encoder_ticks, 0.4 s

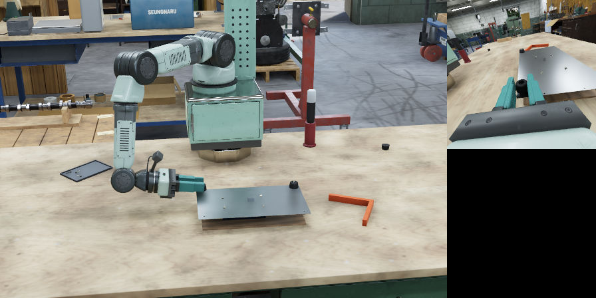R joints 43 82 8 82 45 87 16, 390 -112 64, 0 99 -14, 100 0 1, 27. Camera 2013 -197 838, -92 9 -38, 10 99 -2
2541,2980,2135,2985,2561,3042,2234,27

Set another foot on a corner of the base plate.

2537,2991,2132,2969,2558,3049,2244,23
